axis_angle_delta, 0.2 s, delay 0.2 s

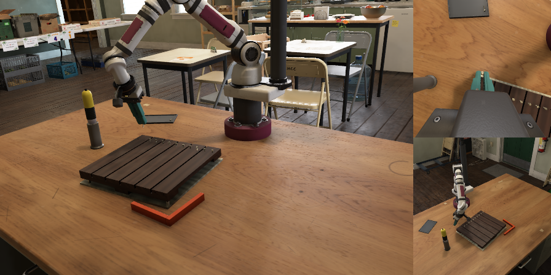R 280 -250 95, -39 -12 -91, -35 94 3, 6. Camera 1049 673 506, -71 -59 -38, -62 78 -7

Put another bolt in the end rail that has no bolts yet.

position: 4.3 4.4 -1.3; rotation: -0.33 0.94 0.01 13.7; gripper: 0.0
